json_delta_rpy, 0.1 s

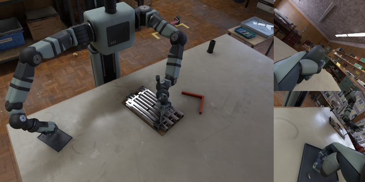R 359 -532 6, 0 0 -100, 14 99 0, 0, tips 15 33 90, 16 45 90, 5 36 58, -9 34 52. L 625 -86 183, 26 -96 11, -96 -27 -10, 0, tips 31 -55 85, 16 -28 62, 5 -27 61, -7 -24 58. Base. Camera 1101 -506 939, -59 38 -71, 54 84 1

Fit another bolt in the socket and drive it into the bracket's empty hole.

{"right": {"position": {"x": 0.5, "y": 0.3, "z": 3.2}}}
